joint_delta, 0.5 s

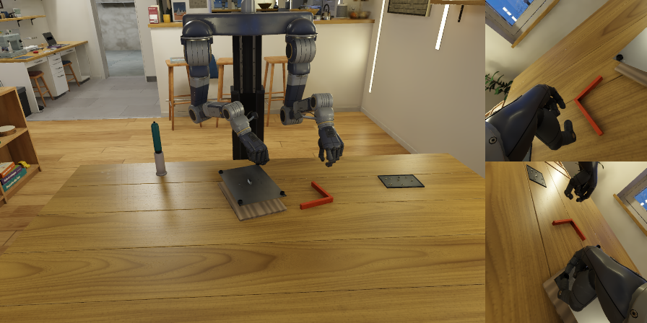R joints -3 -16 -32 115 0 -65 -15, 298 17 68, 1 0 -100, 69 72 0, 4, tips 18 32 107, 18 58 108, 7 44 68, -10 41 61, -21 40 55. L joints 13 -7 0 120 3 -76 -4, 403 261 113, 0 1 -100, -99 -15 0, 14, tips 17 -26 106, 17 -67 107, 7 -44 74, -10 -41 66, -21 -39 59. Torso joints 620. Base. Camera 1495 -88 677, -90 3 -44, 4 100 -2

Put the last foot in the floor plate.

R501498506488507509494497t499502498i500496498m500500500r500500500l500500500 L500500500500500500500501t500500500i500500500m500500499r500500500l500500500 B500500500
